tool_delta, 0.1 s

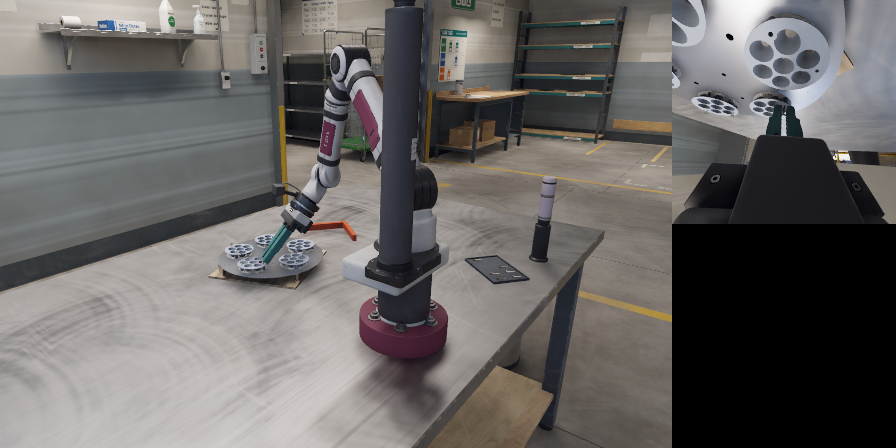R -170 451 1059, -60 77 -21, 36 2 -93, 6. Camera 510, 0 33 94, 100 1 0

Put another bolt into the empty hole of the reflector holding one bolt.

R500500500500500500515
